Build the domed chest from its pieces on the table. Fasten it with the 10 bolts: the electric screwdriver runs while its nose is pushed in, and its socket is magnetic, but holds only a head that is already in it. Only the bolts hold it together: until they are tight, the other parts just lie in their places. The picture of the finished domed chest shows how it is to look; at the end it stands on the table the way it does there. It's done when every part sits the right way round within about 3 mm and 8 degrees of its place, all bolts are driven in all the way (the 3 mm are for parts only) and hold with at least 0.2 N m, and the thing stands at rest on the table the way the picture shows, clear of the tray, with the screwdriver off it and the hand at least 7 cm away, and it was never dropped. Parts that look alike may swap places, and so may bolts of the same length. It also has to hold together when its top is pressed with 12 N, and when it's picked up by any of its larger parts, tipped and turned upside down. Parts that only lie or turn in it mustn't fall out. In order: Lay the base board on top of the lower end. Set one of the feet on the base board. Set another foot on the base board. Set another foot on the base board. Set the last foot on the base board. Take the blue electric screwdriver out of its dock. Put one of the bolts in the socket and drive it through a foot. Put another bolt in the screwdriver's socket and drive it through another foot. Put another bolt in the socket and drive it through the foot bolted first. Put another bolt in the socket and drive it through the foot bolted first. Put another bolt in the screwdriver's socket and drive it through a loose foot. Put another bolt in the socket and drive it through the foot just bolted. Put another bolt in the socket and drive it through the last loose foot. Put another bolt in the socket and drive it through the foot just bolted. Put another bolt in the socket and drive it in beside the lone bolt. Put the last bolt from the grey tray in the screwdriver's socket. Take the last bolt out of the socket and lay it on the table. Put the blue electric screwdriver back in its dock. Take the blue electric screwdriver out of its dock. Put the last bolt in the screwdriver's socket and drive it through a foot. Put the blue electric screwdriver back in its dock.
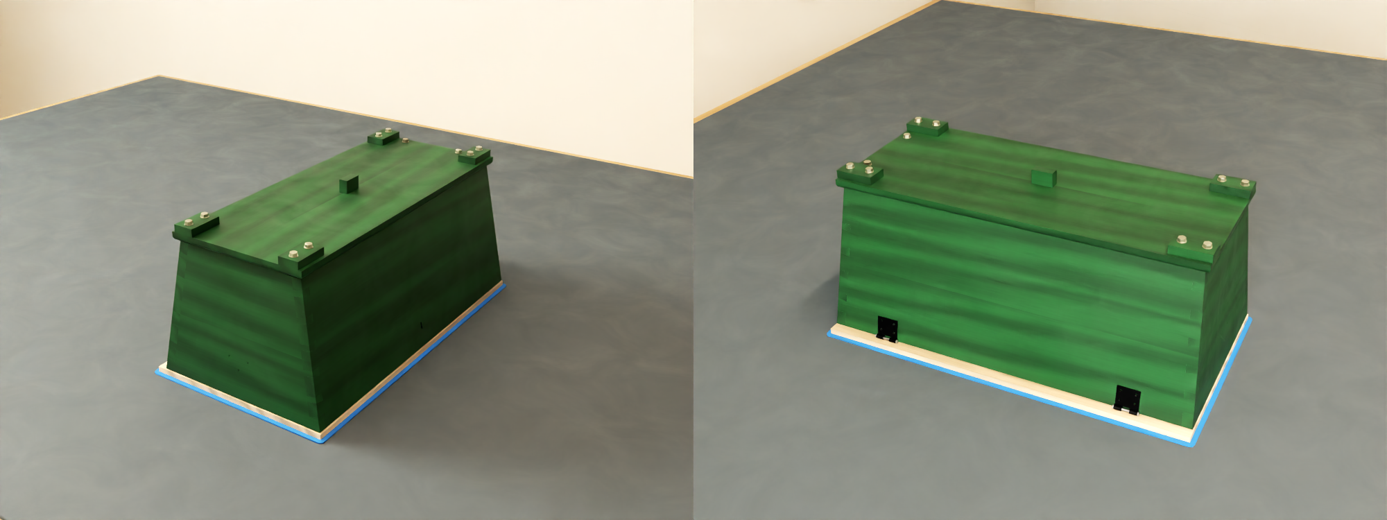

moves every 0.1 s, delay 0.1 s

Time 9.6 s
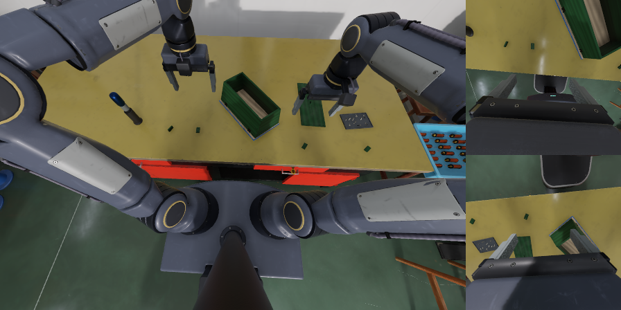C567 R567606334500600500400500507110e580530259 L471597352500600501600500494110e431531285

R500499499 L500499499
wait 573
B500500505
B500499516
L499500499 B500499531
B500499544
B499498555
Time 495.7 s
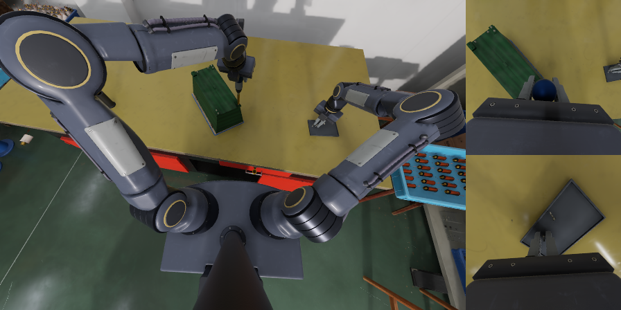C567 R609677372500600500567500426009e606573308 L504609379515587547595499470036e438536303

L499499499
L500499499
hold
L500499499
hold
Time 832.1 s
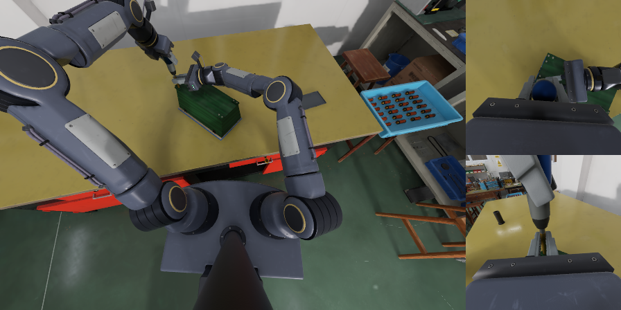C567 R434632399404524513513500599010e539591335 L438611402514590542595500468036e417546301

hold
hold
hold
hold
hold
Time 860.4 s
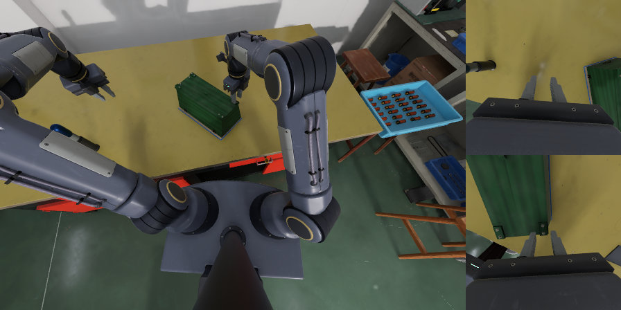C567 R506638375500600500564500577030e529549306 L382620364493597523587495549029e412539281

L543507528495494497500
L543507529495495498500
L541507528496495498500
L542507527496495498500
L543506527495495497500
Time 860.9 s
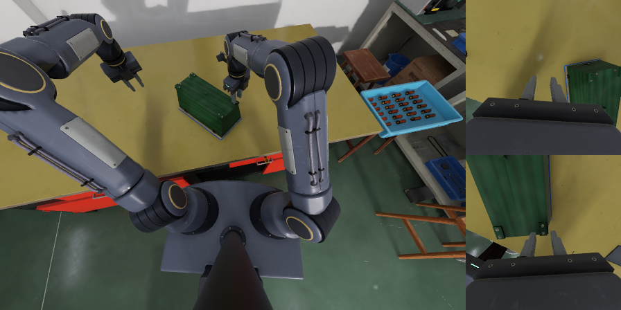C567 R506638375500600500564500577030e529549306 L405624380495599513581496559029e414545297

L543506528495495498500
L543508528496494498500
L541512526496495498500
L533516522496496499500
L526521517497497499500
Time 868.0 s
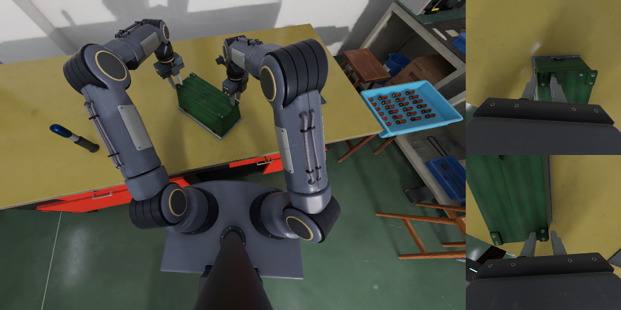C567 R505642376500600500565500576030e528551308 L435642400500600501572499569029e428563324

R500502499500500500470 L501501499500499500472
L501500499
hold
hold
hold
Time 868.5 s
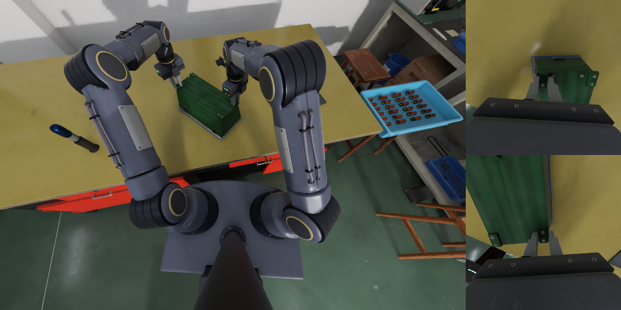C567 R505643376501600500565500576017e527551308 L436643400500600501572499570017e428563324

hold
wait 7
L500499499500496500500e498503502
L500499499500485500500
L500499499500475501500
L501499499500471501500
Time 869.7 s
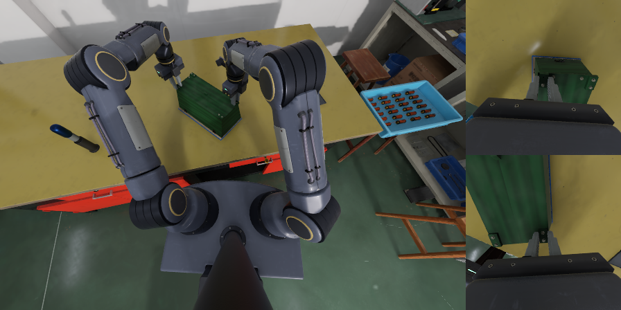C567 R505643376501600500565500576017e527551308 L435643400500600501562499579017e427563324

L501500500500475500500
L502500500501486500500
hold
hold
hold
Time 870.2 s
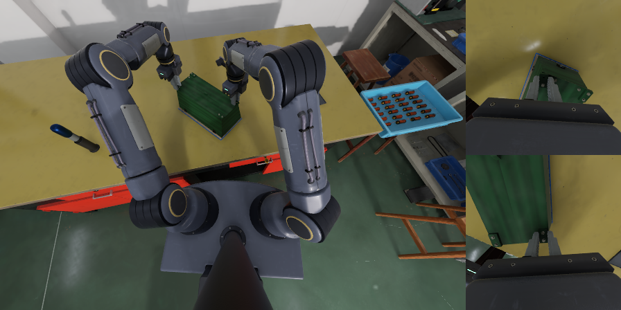C567 R505643376501600500565500576017e527551309 L435643400499600500537500593017e429562325

hold
hold
hold
hold
hold
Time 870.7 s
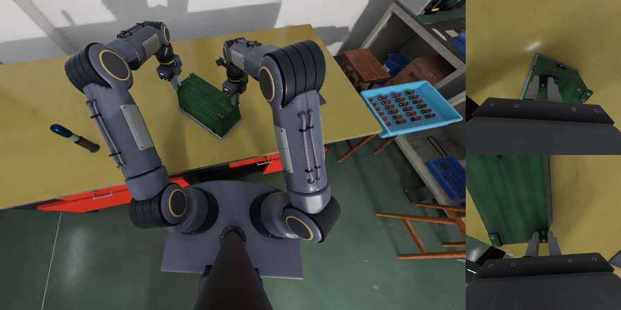C567 R505643376501600500565500576017e527551309 L435643399499600500537500593017e429562325

hold
hold
hold
hold
hold
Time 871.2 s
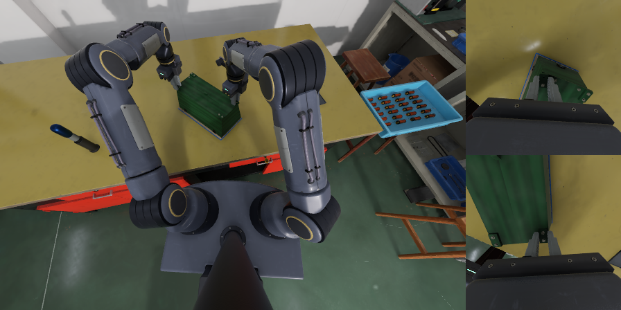C567 R505643376501600500565500576017e527551309 L435643399499600500537500593017e429562325

hold
hold
hold
hold
hold
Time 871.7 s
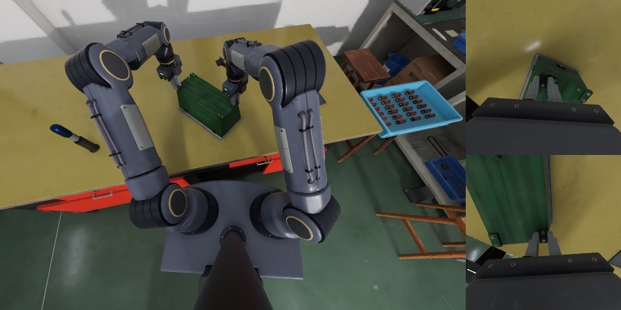C567 R505643376501600500565500576017e527551309 L435643400499600500537500593017e429562325

hold
hold
hold
hold
hold
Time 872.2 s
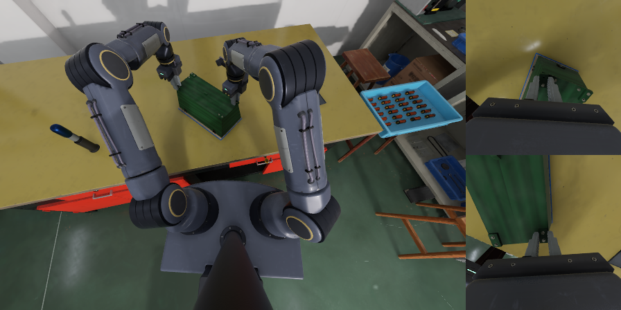C567 R505643376501600500565500576017e527551309 L435643400499600500537500593017e429562325

hold
hold
hold
hold
hold
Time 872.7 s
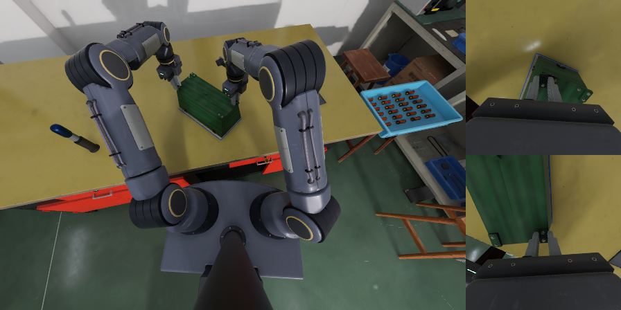C567 R505643376501600500565500576017e527551309 L435643400499600500537500593017e429562325

hold
hold
hold
hold
hold
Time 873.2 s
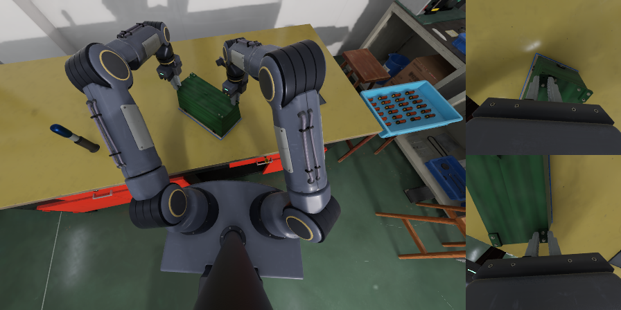C567 R505643376501600500565500576017e527551309 L435643400499600500537500593017e429562325

hold
hold
hold
hold
hold
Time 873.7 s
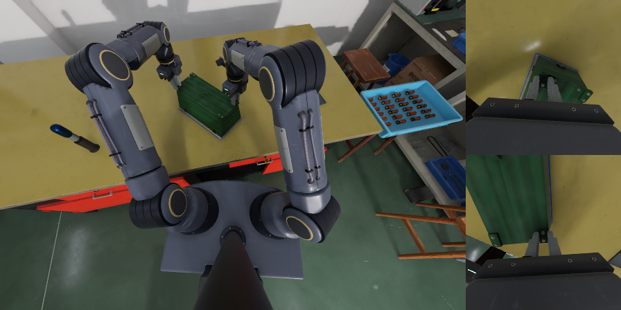C567 R505643376501600500565500576017e527551309 L435643400499600500537500593017e429562325

hold
hold
hold
hold
hold
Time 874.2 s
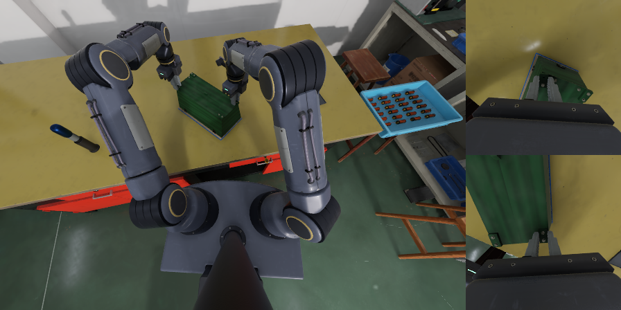C567 R505643376501600500565500576017e527551309 L435643400499600500537500593017e429562325

hold
hold
hold
hold
hold
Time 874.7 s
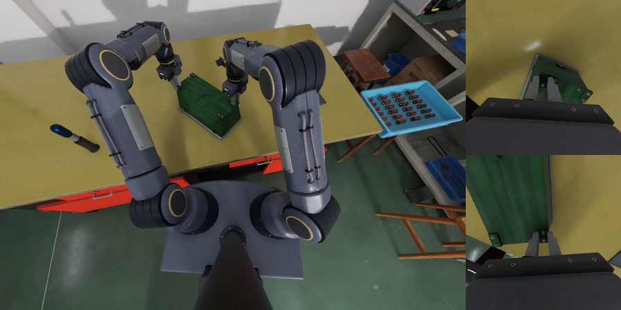C567 R505643376501600500565500576017e527551309 L435643400499600500537500593017e429562325

hold
hold
hold
hold
hold
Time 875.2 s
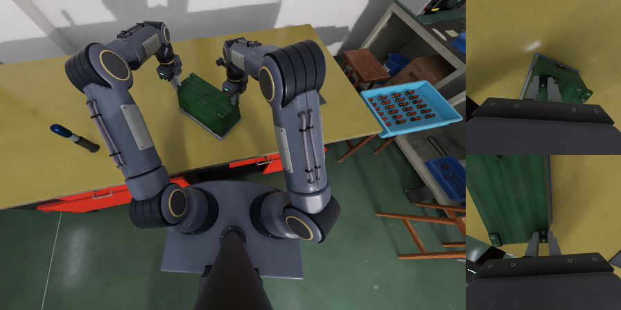C567 R505643376501600500565500576017e527551309 L435643400499600500537500593017e429562325

hold
hold
hold
hold
hold
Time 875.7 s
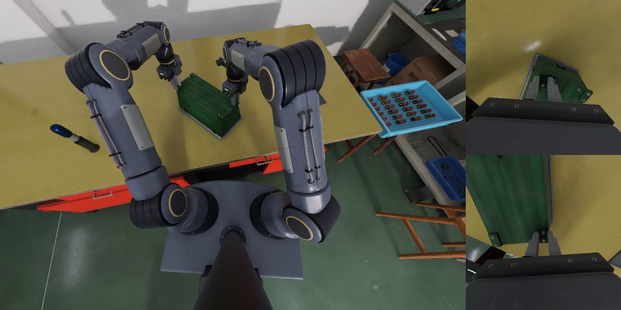C567 R505643376501600500565500576017e527551309 L435643400499600500537500593017e429562325

hold
hold
hold
hold
hold
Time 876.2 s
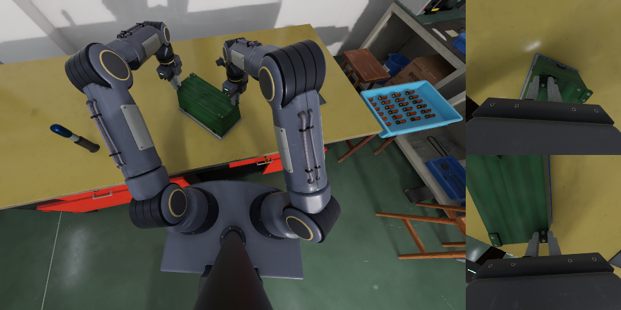C567 R505643376501600500565500576017e527551309 L435643400499600500537500593017e429562325

hold
hold
hold
hold
hold
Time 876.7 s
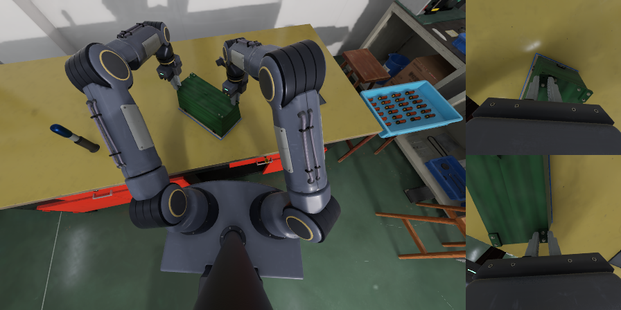C567 R505643376501600500565500576017e527551309 L435643400499600500537500593017e429562325

hold
hold
L502499501501502500500
L502499501501504500500
L502499501501505500500
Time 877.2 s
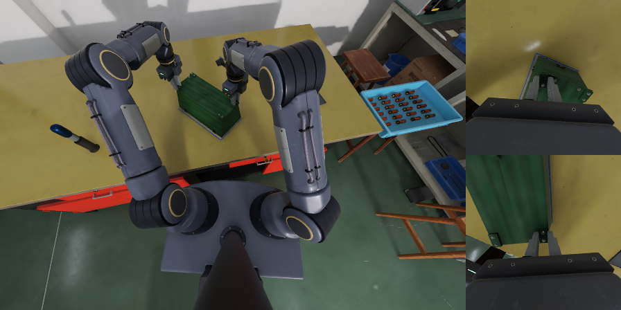C567 R505643376501600500565500576017e527551309 L435643400499600500539500592017e429562325

L502499501501505500500
L502499501501505500500
L502499500501505500500
L502499500501505500500
L502499500500505500500
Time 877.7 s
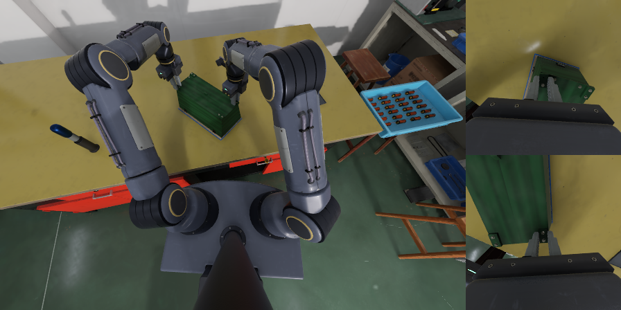C567 R505643376501600500565500576017e527551309 L435643400499600501546500589017e429562325

L502499500500505500500
L502499500501506500500
L502499500501506500500
L501499500500505500500
L501499500500505500500
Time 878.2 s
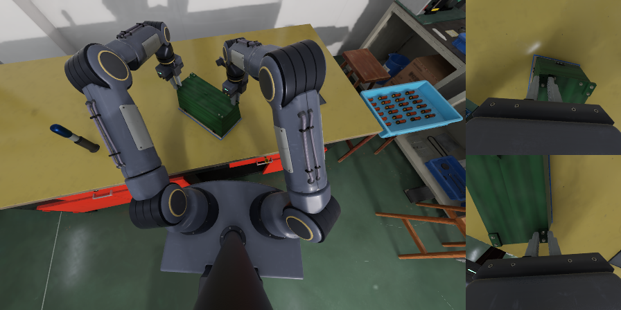C567 R505643376501600500565500576017e527551309 L435643400499600501554500584017e429562325

L501499499501506500500
L501499499501506500500
L501500499500506500500
L501500499500506500500
L501500499500505500500
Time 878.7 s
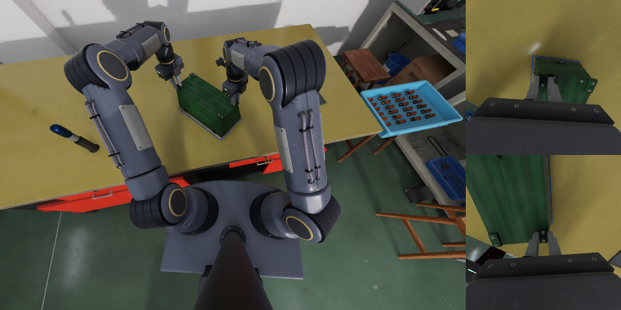C567 R505643376501600500565500576017e527551308 L435643400499600501561500579017e428563324

L501500499500504500500
hold
hold
hold
hold
